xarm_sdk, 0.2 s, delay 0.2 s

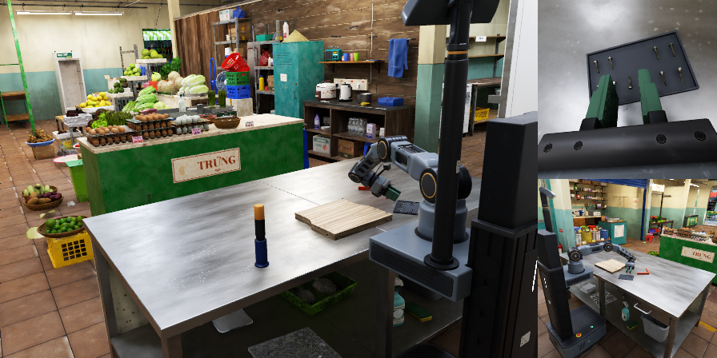R 487 -282 810, -77 -44 -46, -49 87 -1, 26. Base. Camera -700 1111 1415, 81 -51 -28, -54 -84 -4
arm.set_servo_cartesian([487.3, -282.0, 809.5, -179.0, -62.4, -151.4])
arm.set_gripper_position(236)
base.move(0.0, 0.0, 0.0)

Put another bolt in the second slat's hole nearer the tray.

arm.set_servo_cartesian([484.4, -283.6, 806.7, -179.0, -62.3, -151.3])
arm.set_gripper_position(109)
